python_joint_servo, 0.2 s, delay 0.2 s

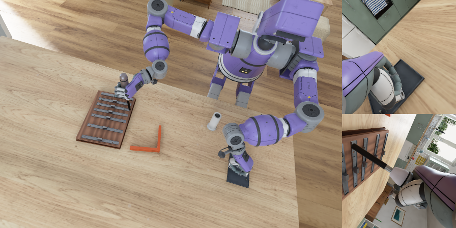R joints 81 102 -68 126 0 -68 21, 448 -575 166, 14 -97 -22, 98 16 -9, 0, tips 36 63 103, 20 36 70, 5 35 69, -9 32 64. L joints 121 6 -102 75 70 -104 142, 571 33 18, -2 -6 -100, -29 -96 6, 0, tips 18 -40 106, 19 -53 108, 7 -45 62, -10 -43 56. Torso joints 300. Base. Camera 1021 -255 902, -59 -5 -81, -26 96 13
right.servo_j([1.420, 1.775, -1.182, 2.204, 0.008, -1.185, 0.371])
right.gripper.move(0.000)
right.move_thumb(0.036, 0.063, 0.103)
right.move_index(0.020, 0.036, 0.070)
right.move_middle(0.005, 0.035, 0.069)
right.move_ring(-0.009, 0.032, 0.064)
left.servo_j([2.118, 0.112, -1.783, 1.304, 1.215, -1.812, 2.471])
left.gripper.move(0.000)
left.move_thumb(0.018, -0.040, 0.106)
left.move_index(0.019, -0.053, 0.108)
left.move_middle(0.007, -0.045, 0.062)
left.move_ring(-0.010, -0.043, 0.056)
torso.move(0.300)
base.move(0.000, 0.000, 0.000)

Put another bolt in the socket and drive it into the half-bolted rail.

right.servo_j([1.461, 1.727, -1.064, 2.224, 0.326, -0.981, 0.257])
right.move_thumb(0.035, 0.066, 0.101)
right.move_index(0.021, 0.046, 0.057)
right.move_middle(0.006, 0.043, 0.059)
right.move_ring(-0.010, 0.042, 0.053)
left.servo_j([2.184, 0.179, -1.870, 1.527, 1.090, -1.713, 2.299])
left.move_thumb(0.018, -0.043, 0.105)
left.move_index(0.019, -0.048, 0.105)
left.move_middle(0.007, -0.045, 0.063)
left.move_ring(-0.010, -0.044, 0.056)
